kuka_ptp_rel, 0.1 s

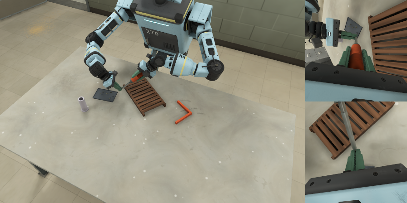R joints 80 30 -61 82 93 -84 108, 506 -100 83, -24 51 -82, 91 42 0, 2. L joints 91 38 -77 121 -119 55 -72, 458 4 185, 29 -64 -71, -29 64 -71, 29. Torso joints 429. Base. Camera 1301 524 1118, -58 -28 -76, -43 90 0

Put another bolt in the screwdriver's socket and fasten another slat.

R: GRIP(0.0)
L: PTP_REL {A1 -0.09, A2 -0.07, A3 -0.06, A4 -0.34, A5 0.04, A6 -0.19, A7 -0.29}
L: GRIP(0.2)
